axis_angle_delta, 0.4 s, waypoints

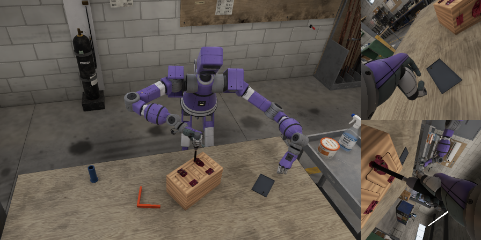R 554 -59 305, 92 21 -32, -24 97 -7, 0, tips 65 96 78, 21 30 72, 6 27 61, -11 24 56. L 553 439 130, 0 1 -100, -76 65 1, 7, tips 17 -31 106, 18 -63 108, 6 -43 74, -10 -40 66. Base. Camera 1588 -211 1386, -76 3 -64, 1 100 3

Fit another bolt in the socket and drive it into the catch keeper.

right position: 0.0 0.0 -0.4; rotation: 0.02 0.98 -0.22 0.2; thumb: -0.1 -0.1 0.2; index: 0.0 0.0 -0.5; middle: -0.1 0.4 -0.3; ring: 0.0 0.3 -0.5
left position: 0.0 0.0 0.0; gripper: 0.7; thumb: 0.0 0.0 0.0; index: 0.0 -0.1 0.0; middle: 0.1 0.0 0.0; ring: 0.0 0.0 0.0
base: 0.0 0.0 0.0
